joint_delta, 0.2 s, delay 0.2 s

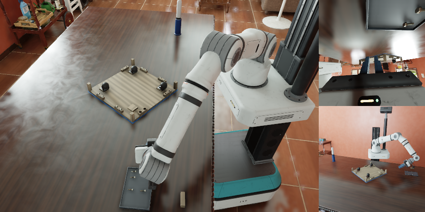R joints -42 63 70 -34 93 -30, 541 267 56, -8 -81 -58, 100 -9 -1, 13. Torso joints 455. Base. Camera 612 829 776, -13 -72 -68, -99 17 0

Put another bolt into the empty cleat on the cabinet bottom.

R447482545407433451500 B500500500
